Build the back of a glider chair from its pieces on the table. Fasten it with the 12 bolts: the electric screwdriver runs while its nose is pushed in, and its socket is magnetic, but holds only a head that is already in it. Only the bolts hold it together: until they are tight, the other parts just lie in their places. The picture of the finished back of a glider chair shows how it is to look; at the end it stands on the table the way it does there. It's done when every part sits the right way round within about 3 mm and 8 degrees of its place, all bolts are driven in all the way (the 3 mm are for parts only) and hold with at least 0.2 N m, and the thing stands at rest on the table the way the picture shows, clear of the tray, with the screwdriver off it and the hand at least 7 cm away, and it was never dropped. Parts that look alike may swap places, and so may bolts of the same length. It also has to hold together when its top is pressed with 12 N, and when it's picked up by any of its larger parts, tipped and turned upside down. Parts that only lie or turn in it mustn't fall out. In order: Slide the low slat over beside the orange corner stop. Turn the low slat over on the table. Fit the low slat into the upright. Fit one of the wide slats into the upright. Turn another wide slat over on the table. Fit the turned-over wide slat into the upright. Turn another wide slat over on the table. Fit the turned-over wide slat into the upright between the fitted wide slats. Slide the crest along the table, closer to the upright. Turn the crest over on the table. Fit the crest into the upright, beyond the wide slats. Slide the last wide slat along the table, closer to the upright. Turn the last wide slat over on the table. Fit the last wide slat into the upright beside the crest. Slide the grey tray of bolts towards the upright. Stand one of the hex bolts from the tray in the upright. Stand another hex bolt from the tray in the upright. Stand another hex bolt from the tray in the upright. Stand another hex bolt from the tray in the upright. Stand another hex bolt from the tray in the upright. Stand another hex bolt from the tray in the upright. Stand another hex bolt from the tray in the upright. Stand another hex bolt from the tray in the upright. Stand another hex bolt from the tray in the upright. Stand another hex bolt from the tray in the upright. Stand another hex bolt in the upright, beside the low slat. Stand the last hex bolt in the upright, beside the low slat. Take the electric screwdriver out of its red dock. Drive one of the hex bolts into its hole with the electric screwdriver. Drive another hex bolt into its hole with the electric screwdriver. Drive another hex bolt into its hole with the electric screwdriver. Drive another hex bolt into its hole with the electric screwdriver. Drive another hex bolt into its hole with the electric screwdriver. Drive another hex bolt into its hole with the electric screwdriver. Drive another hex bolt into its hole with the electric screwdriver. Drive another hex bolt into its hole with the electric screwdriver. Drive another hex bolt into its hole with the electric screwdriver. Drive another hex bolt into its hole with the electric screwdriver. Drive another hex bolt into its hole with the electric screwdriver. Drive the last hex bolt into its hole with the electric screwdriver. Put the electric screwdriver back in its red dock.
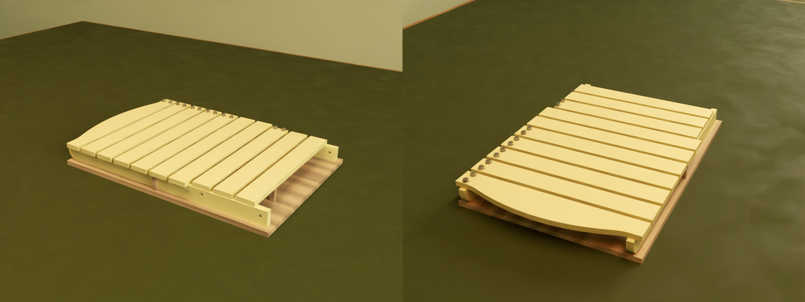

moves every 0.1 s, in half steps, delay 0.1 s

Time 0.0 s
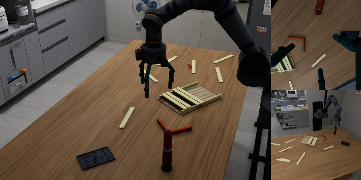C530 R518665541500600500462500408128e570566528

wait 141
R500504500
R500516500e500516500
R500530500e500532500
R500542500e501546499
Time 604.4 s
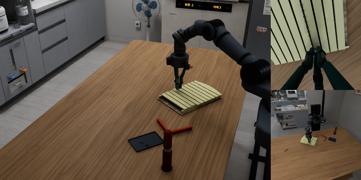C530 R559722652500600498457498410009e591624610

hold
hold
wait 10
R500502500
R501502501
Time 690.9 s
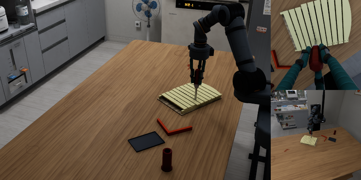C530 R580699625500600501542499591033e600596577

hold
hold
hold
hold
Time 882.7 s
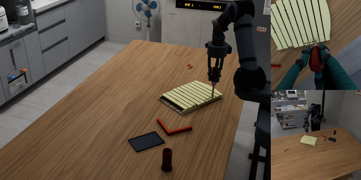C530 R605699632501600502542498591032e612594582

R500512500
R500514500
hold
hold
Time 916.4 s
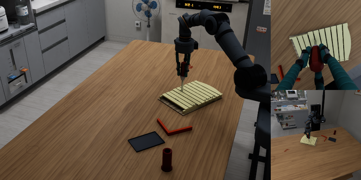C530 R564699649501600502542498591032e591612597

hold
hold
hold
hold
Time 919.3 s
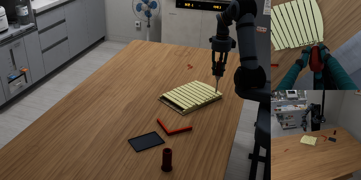C530 R611694638501600502542498591032e615594584

hold
hold
hold
hold
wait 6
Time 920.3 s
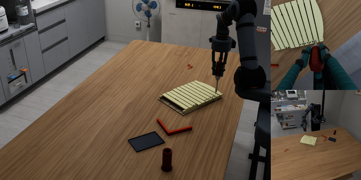C530 R611694638501600502542498591032e615594584

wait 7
R500500497
R500502494
R502502493
R502502493
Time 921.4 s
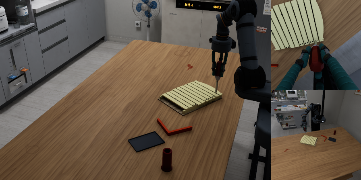C530 R611694638501600502542498591032e615594584

R500504494
R500504497
R500504500
R500502500
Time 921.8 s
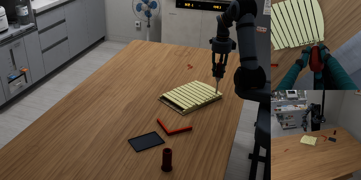C530 R611695637501600502542498591032e615594583

R499502499
R499502499
R499504499
hold
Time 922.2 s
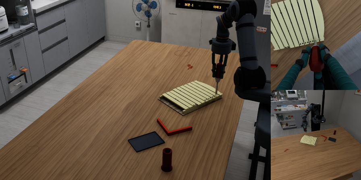C530 R611696636501600502542498591032e615594583

R501502499
R500502500
R500502500
R500502500
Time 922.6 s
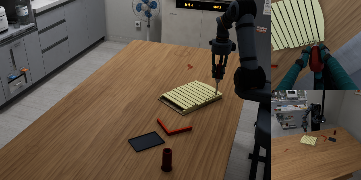C530 R611697636501600502542498591032e615595584

R500502500
R500504500
R500498500
hold
hold
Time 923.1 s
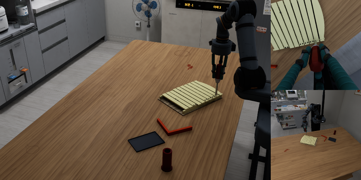C530 R610697636501600502542498591032e615595584

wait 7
R500496500
hold
hold
hold
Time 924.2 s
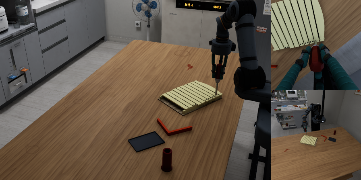C530 R610697636501600502542498591032e615595584

R503500500
R503502500
R501502501
R500502500
R500498500
hold
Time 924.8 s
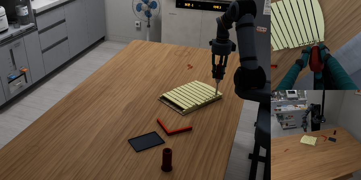C530 R611698637501600502542498591032e615595584

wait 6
R500502500
R500508500
R500512500
R500512500
R500510500
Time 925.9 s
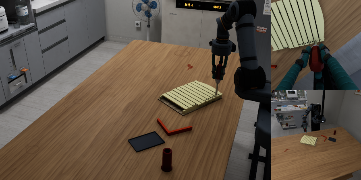C530 R611698637501600502542498591032e615595584

R500510500
R500510500
R500512500
hold
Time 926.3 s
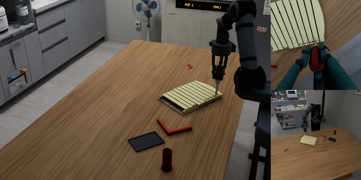C530 R611699637501600502542498591032e615595585

hold
R500512500
R500514500
hold
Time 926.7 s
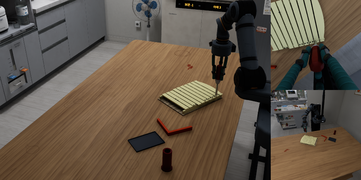C530 R611699637501600502542498591032e615595585

hold
hold
hold
hold
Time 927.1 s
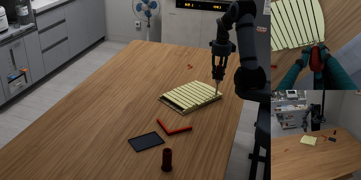C530 R611699637501600502542498591032e615595585

hold
hold
hold
hold
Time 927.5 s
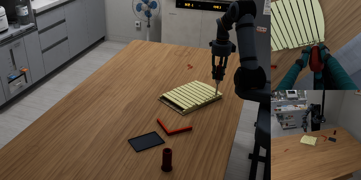C530 R611699637501600502542498591032e615595585

hold
hold
hold
hold
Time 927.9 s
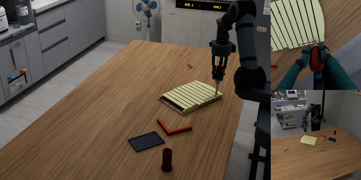C530 R611699637501600502541498591032e615595585

hold
hold
R500512500
hold
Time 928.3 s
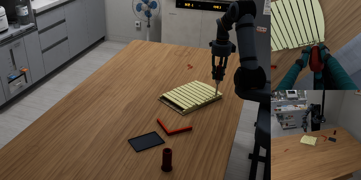C530 R611699637501600502541498591032e615595585

R500514500
hold
hold
hold
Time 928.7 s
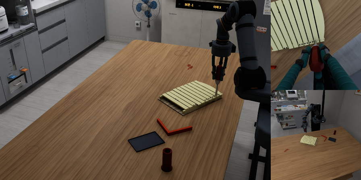C530 R611699637501600502541498591032e615595585

hold
hold
hold
R500514500
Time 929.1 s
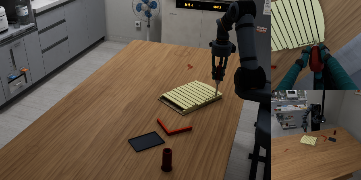C530 R611700637501600502541498591032e615596585

hold
hold
hold
hold
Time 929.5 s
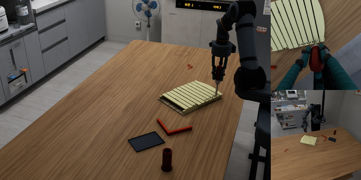C530 R611700637501600502541498591032e615596585

hold
R500514500
hold
hold
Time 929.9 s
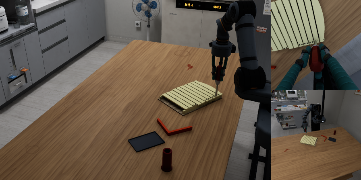C530 R611700637501600502541498591032e615596585

hold
R500514500
hold
hold
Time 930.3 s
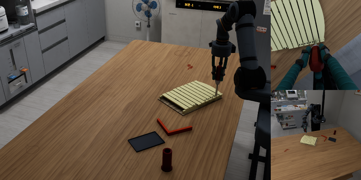C530 R611700637501600502541498591032e615596585

hold
hold
hold
hold
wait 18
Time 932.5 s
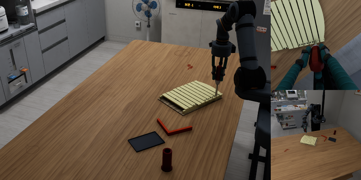C530 R611700637501600502541498591032e615596585

hold
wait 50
R500510500
R500508500
R499502501499500499500
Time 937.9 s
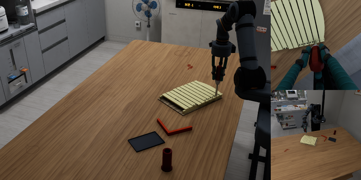C530 R611700637501600502541498591032e615596585

R497498503497500497500
R496500507493500496500
R494502511490500493500
R491504514486500491500
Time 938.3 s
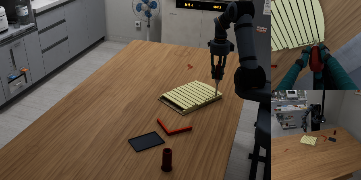C530 R610699638504600498541500591032e614597587

R488504514486500491500
R488504514488500490500
R488504514489500491500
R487506515487500493500
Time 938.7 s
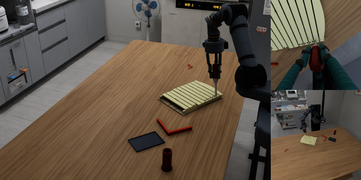C530 R607699641512598487541507591032e611602597

R487506515487500493500
R490504515489500491500
R493504513492500494500
R494502508494500497500
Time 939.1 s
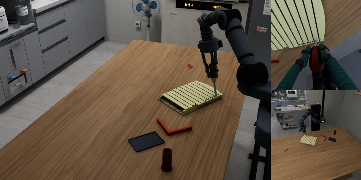C530 R605700644520595476542514590032e607611607

R496500507496500498500
R496498504497500497500
R497494503499500499500
R499488501
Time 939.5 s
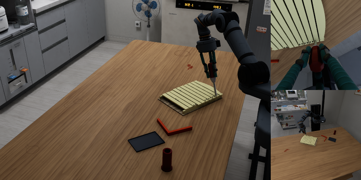C530 R604700645522594473543516589032e606615611

R499482501
R496480501
R490482501501500501500
R473486501506500503500
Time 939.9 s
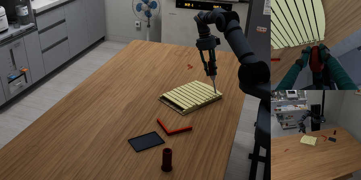C530 R604697646522594473543516589032e607614611

R453490503510500507500
R433494505514500509500
R422496508517500512500
R413498507519500515500
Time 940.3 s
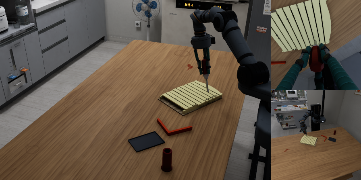C530 R592696647517597481542511590032e603613608

R412500509519500515500
R412498509519500515500
R416498510518500513500
R432498509515500510500
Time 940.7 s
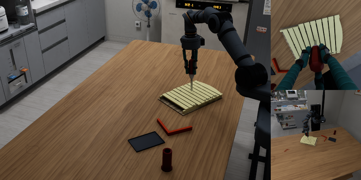C530 R574696648506600494541503591032e596612601

R450502506511500509500
R473504503507500504500
R491504503503500503500
R499500501501500501500
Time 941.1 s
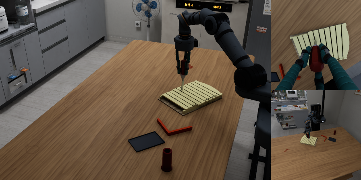C530 R564697649502600501541498591032e592613598

hold
hold
hold
hold
hold
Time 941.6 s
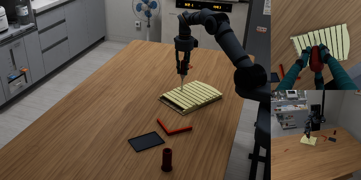C530 R564697650501600502541498591032e592612598

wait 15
R500498500
R499498501
R496500504
R494500505
R494500508
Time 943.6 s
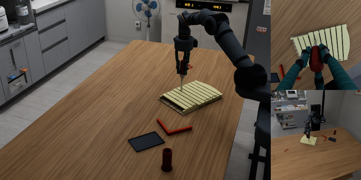C530 R564697650501600501541498591032e591613598

R494500508
R496502504
R499502501
R500504500
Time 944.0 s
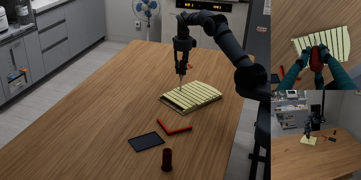C530 R562698652501600502541498591032e591615600

R500504500
R500504500
R500506500
R500508500
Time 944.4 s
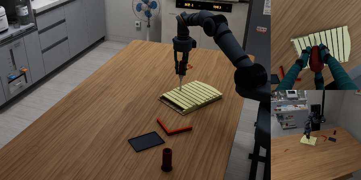C530 R562698652501600502541498591032e590615600

R500508500
R500508500
hold
hold
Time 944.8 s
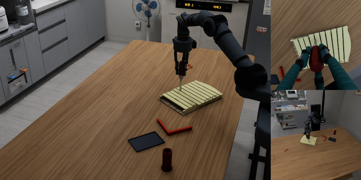C530 R563699652501600502541498591032e590615600

R499508499
hold
hold
hold
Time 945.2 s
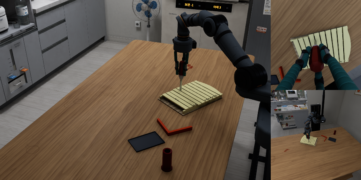C530 R563699652501600502541498591032e590615600

hold
hold
hold
R497506500
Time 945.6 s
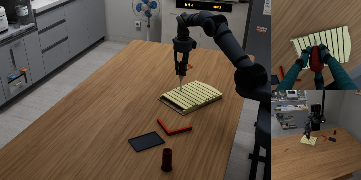C530 R563699652501600502541498591032e590615600

R499504499
R499500499
R500496500
R500492500
